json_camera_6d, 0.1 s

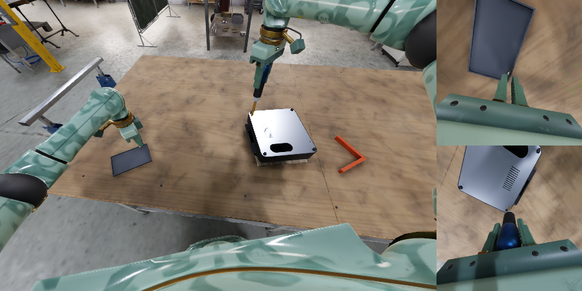R 145 -219 497, 1 57 82, -69 60 -41, 35. L -329 -16 609, 0 56 83, -54 -70 47, 10. Base. Head -9 56. Camera 530, 0 -56 -83
{"right": {"position": [0.145, -0.219, 0.497], "rotation": [0.727, 0.562, -0.395, -0.687, 0.602, -0.408], "gripper": 0.035}, "left": {"position": [-0.329, -0.016, 0.609], "rotation": [-0.844, 0.442, -0.304, -0.536, -0.699, 0.473], "gripper": 0.010}, "base": [0.000, 0.000, 0.000], "head": [-0.152, 0.975]}

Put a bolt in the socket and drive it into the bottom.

{"right": {"position": [0.146, -0.216, 0.502], "rotation": [0.726, 0.560, -0.398, -0.687, 0.598, -0.412], "gripper": 0.000}, "left": {"position": [-0.329, -0.016, 0.609], "rotation": [-0.844, 0.441, -0.305, -0.536, -0.699, 0.473], "gripper": 0.010}, "base": [0.000, 0.000, 0.000], "head": [-0.152, 0.975]}
